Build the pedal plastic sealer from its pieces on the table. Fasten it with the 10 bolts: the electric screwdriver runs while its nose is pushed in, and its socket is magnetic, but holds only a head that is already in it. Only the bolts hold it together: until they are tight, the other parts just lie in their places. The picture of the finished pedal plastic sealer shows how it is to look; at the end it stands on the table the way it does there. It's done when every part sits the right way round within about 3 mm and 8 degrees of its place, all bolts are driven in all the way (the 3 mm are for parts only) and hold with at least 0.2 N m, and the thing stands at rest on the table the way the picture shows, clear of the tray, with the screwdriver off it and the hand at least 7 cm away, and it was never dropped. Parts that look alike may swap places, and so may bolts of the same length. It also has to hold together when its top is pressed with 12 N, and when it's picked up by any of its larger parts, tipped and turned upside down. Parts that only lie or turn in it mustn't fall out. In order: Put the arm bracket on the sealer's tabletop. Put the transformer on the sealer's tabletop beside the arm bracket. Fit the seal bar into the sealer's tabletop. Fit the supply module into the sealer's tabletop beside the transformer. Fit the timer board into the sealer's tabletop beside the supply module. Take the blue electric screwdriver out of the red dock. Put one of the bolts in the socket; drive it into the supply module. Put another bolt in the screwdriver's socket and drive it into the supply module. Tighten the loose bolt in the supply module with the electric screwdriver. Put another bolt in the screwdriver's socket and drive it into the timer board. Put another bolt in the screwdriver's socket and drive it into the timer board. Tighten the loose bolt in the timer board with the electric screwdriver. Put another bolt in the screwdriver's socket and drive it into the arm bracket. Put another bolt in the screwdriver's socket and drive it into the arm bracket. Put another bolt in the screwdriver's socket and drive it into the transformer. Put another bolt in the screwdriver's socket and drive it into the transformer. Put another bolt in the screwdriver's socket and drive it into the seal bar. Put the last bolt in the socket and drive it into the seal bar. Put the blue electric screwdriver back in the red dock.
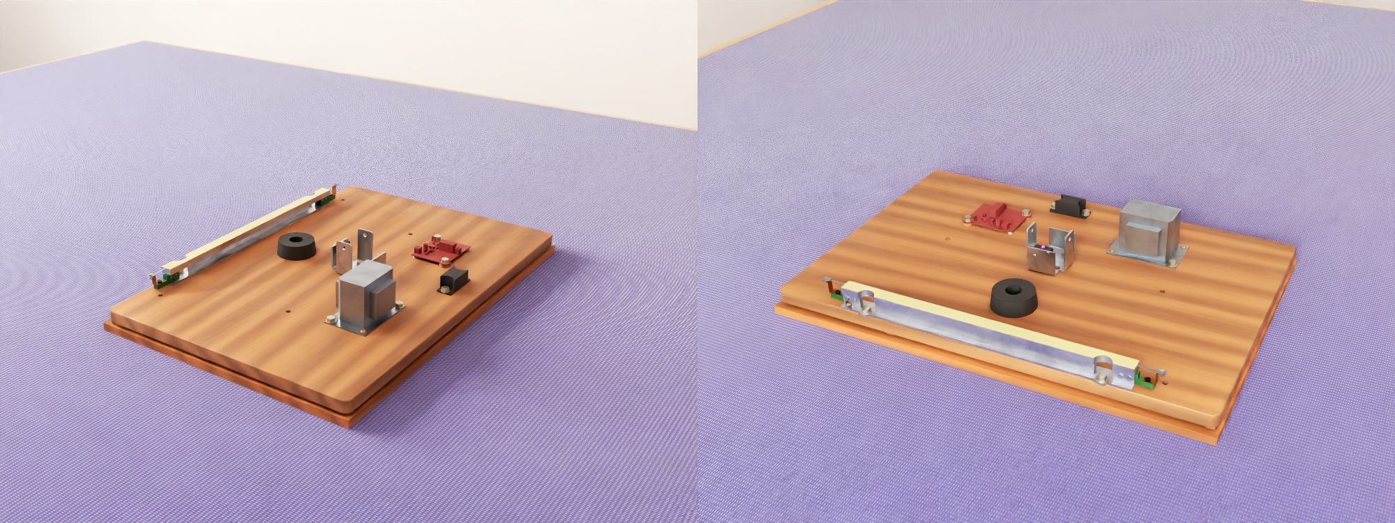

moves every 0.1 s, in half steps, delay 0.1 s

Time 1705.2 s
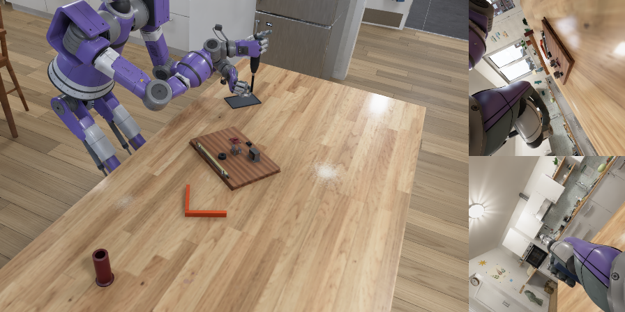C538 R542648635570491571571494430000t565595580i521536577m505534574r489532572e444681567 L533703623592519466534502594000t517462606i519449608m507455563r490457556e434715688

hold
L499500498
L501500497
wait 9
Lt501494497i501504497
L500502500i501505497
Lt501493497
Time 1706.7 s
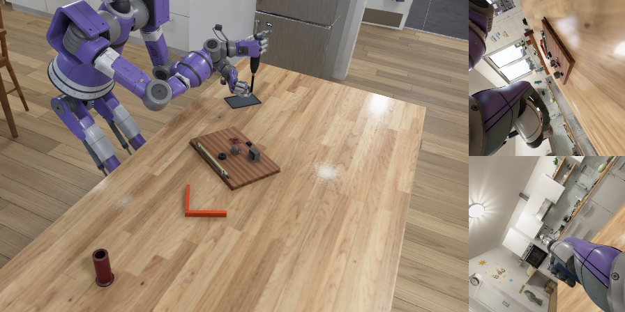C538 R542648635570491571571493430000t565595580i521536577m505534574r489532572e444681567 L533703623592519466534502594000t517461606i519449608m507455563r490457556e434715687

L499504498
hold
L500502500i501506497
hold
hold
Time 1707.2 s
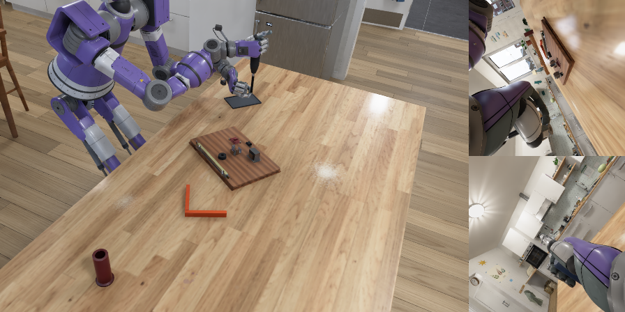C538 R542648635570491571571493430000t565595580i521536577m505534574r489532572e444681567 L533704623592519466534502594000t517461606i519449608m507455563r490457556e434715687

hold
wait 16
Lt502493496
hold
hold
hold
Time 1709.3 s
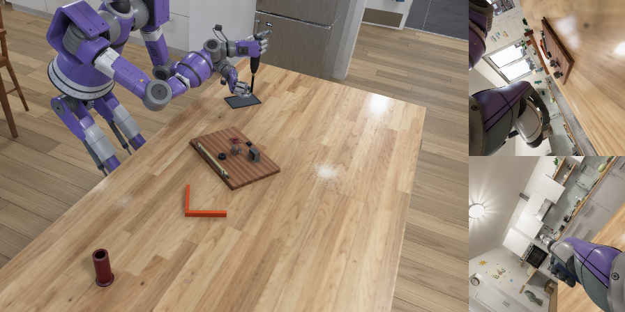C538 R542648635569491571571493430000t565595580i521536577m505534574r489532572e444681567 L533704623592519466534502594000t517461606i519449608m507455563r490457556e434715687

hold
Lt501494497i501505497
Lt501497499i501502499
Lt500501500i500499500
hold
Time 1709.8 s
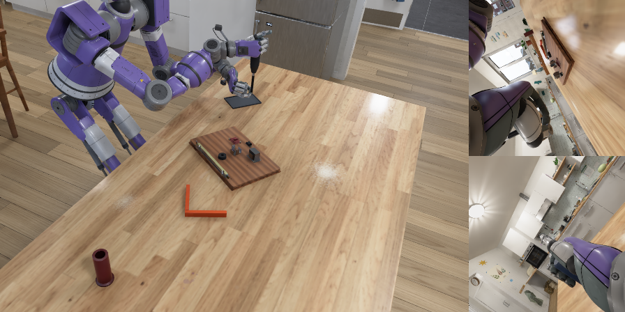C538 R542648635569491571571493430000t565595580i521536577m505534574r489532572e444681567 L533704623592519466534502594000t517461606i520449608m507455563r490457556e434715687

Lt500503500i500498500
Lt500503500i499497500
Lt500504500i499496500
L500500500i499494500m500501505r500502504
Lt500501500m500502505r500503506
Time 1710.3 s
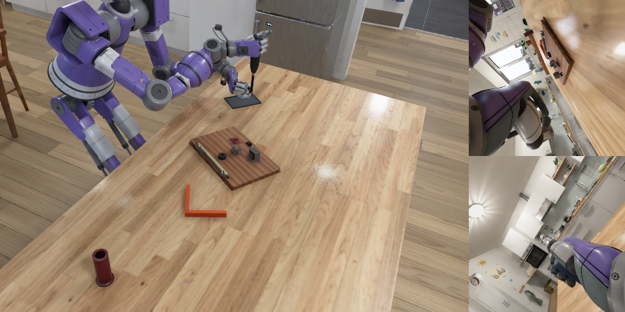C538 R542648635570491571571493430000t565595580i521536577m505534574r489532572e444681567 L533704623592519466534502594000t517465606i519445608m507455563r490457556e434715687

Lm500500506r500502507
Lm500500504r500500506
Lm500500506r500500504
Lm500501504
Lm500500502
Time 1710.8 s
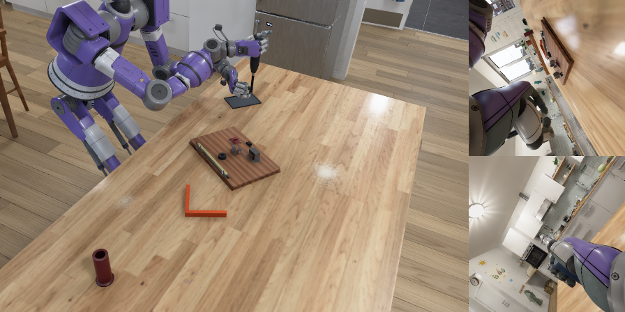C538 R542648635570491571571494430000t565595580i521536577m505534574r489532572e444681567 L533704623592519466534502594002t517466606i518441608m507457572r490460565e434715687

R498498501e504490491 L496500502m499499501
R498494501e507482487 L490500503
R499488498e509478487 L483502506501500502500
R497486495 L484502513499498507500
R496488488498502501500 L488502524499494516500
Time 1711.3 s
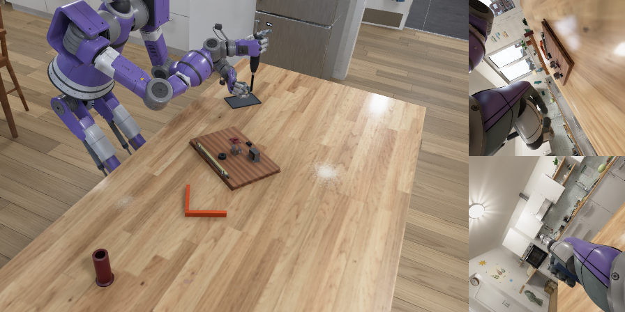C538 R541647635570491571571494430000t565595580i521536577m505534574r489532572e445678565 L531704624592520466534503594002t517466606i518441608m506456574r490460566e431715689

R493492472498504501500 L499500532500488527500
R490496454498508501500 L511496539499482538500e519500493
R486502433498512501500 L521494528498476548500
R483504419498514501500 L522496509499474555500
R483506410498514501500e467516449 L519500475498474557500
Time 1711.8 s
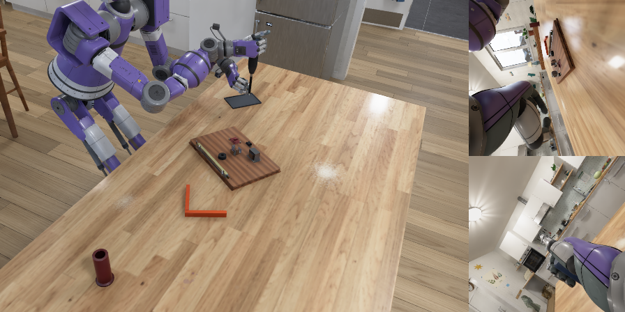C538 R539646624574492566566493425000t565595580i521536577m505534574r489532572e441680558 L533705632585547478518512598002t517466606i518441608m506456574r490460566e437714685

R486508406500516500500e466512448 L511504443498474557500e570486448
R486510406500516500500 L505506412498474557500e576478450
R485508409500516500500e461524464 L501506401498476553500e579470457
R483504405498516501500e456536475 L499506388498476553500e585462452
R480502404498516501500 L500508386498476553500e585452447
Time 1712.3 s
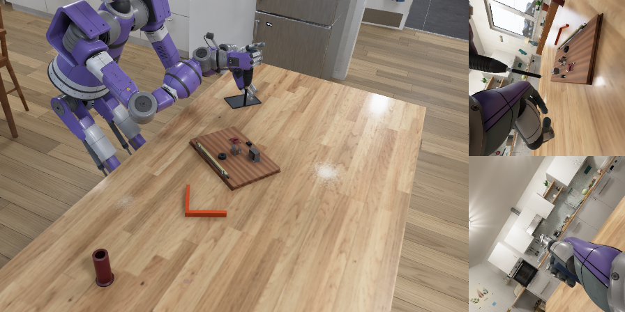C538 R535648599583491556555493417000t565595580i521536577m505534574r489532572e431686547 L534708614555583494489515598002t517466606i518441608m506456574r490460566e457708672

R479498407500516500500 L500508390498478548500e576448447
R480496404500518500500 L497510389498480544500e569444447
R480500404498516501500 L495514390499484537500e559444449
R479502407498516501500e460512474 L494514391497486529500e551444451
R480510409500516500500 L495516393496490522500e542444450
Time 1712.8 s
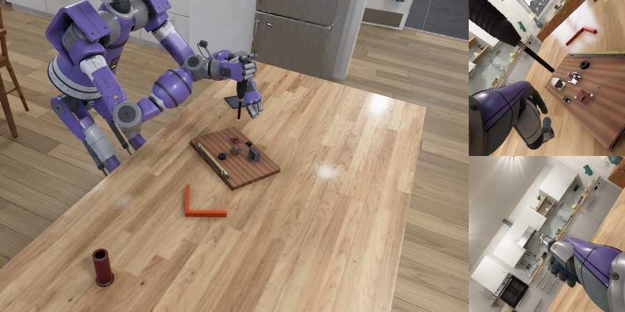C538 R530648574590492543543492410000t565595580i521536577m505534574r489532572e421688538 L532711586521598501467506594002t517466606i518441608m506456574r490460566e474694659

R480516409501516502500 L495518390496492518500e528446432
R482522408498516501500 L497516389497494515500
R480526409500516500500e456524493 L495516386497494513500
R479532412501516502500 L494516395497496511500e503436413
R480534413501516502500 L495514406497496511500e503424422
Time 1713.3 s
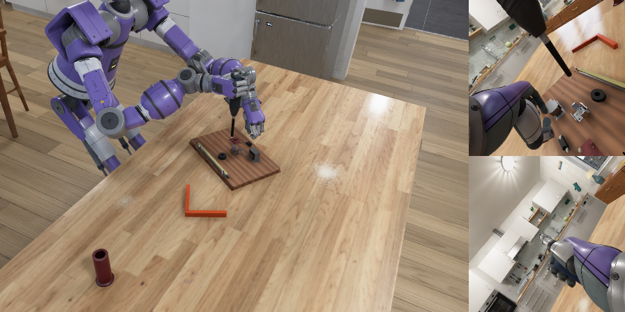C538 R525654550595491530530493405000t565595580i521536577m505534574r489532572e409693534 L531716558506600502459501591002t517466606i518441608m506456574r490460566e478678637

R483532419498514501500e463522503 L499510433497496508500
R485536427498512501500 L498508452496498506500e495446451
R486538442498510501500e473530523 L498504474
R488540459500508500500
R494542479e485530532
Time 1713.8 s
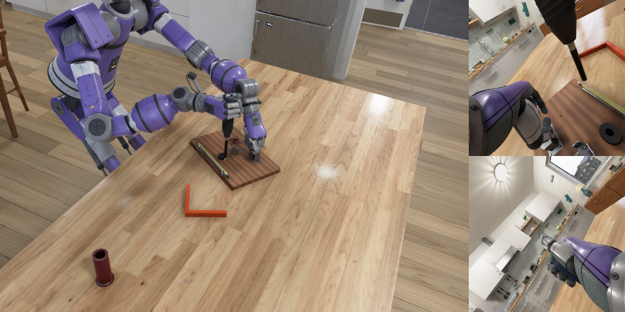C538 R521663531598491520520492402000t565595580i521536577m505534574r489532572e401699537 L530718545500600501457499590002t517466606i518441608m506456574r490460566e477666626

R497538490
R500530500
R501520502499502503500
R501512502
hold
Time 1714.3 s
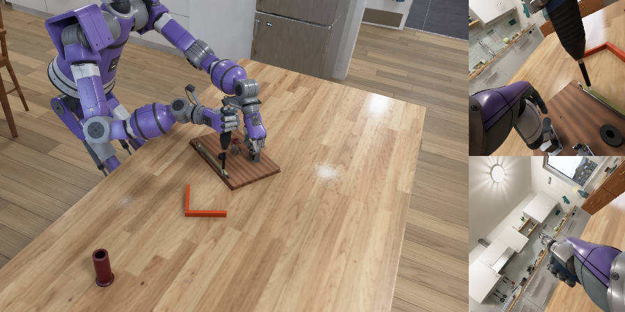C538 R520671529598492519518493402000t565595580i521536577m505534574r489532572e400703542 L530718544500600500457500590002t517466606i518441608m506456574r490460566e477666626

hold
hold
hold
hold
hold
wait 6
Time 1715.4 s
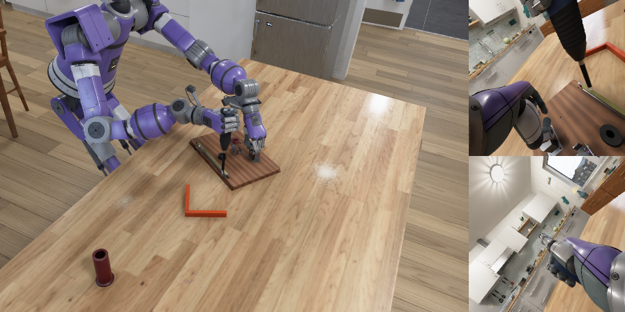C538 R520672529598492518518493402000t565595580i521536577m505534574r489532572e400703542 L530718544500600500457500591002t517466606i518441608m506456574r490460566e477666626

hold
hold
hold
hold
hold
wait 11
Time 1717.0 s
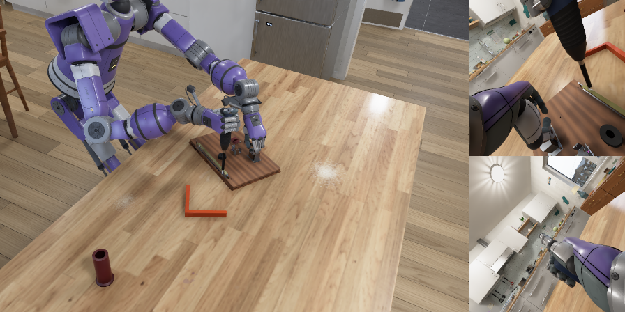C538 R520672529598492518518493402000t565595580i521536577m505534574r489532572e400703542 L530718544500600500457500591002t517466606i518441608m506456574r490460566e477666626

hold
hold
hold
hold
hold
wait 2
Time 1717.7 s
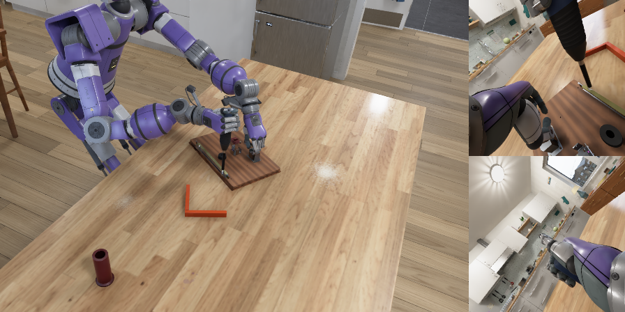C538 R520672529598492518518493402000t565595580i521536577m505534574r489532572e400703542 L530718544500600500457500591002t517466606i518441608m506456574r490460566e477666626

hold
R497500499
hold
R498500496
R498500496
R498506496501500502500
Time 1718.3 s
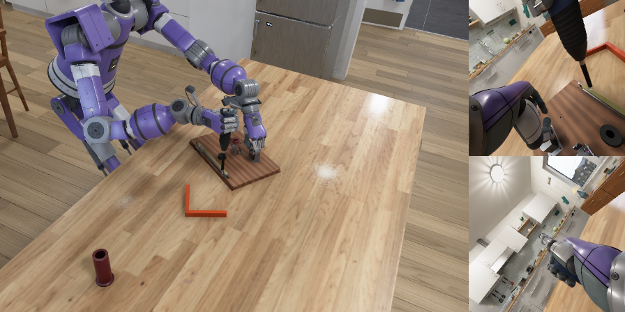C538 R520672528598492518518493402000t565595580i521536577m505534574r489532572e399703542 L530718544500600500457500591002t517466606i518441608m506456574r490460566e477666626

R499510498
R500510500
hold
R498504501
hold
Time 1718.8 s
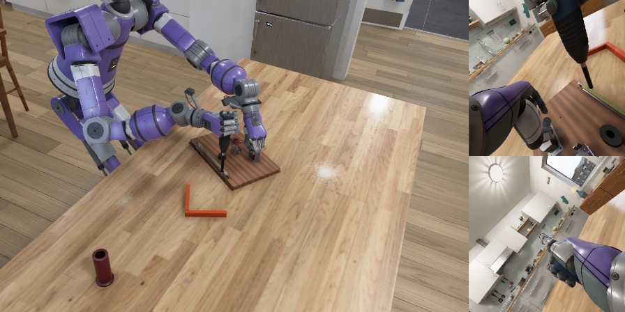C538 R520674528598492518518493402000t565595580i521536577m505534574r489532572e398704543 L530718544500600500457500591002t517466606i518441608m506456574r490460566e477666626

hold
hold
hold
hold
hold
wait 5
